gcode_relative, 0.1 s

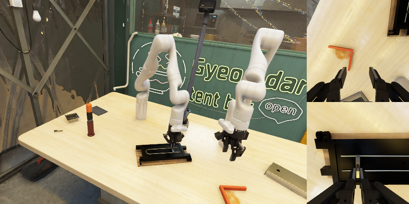R 329 34 824, 0 0 -100, 59 -81 0, 7. L 420 330 960, 0 0 -100, -81 -59 0, 54. Camera 1173 251 1484, -83 -36 -42, -43 90 8

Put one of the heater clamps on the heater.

T1 G91 G1 X0.0 Y0.0 Z0.0 A0.0 B0.0 C0.0 S21.8
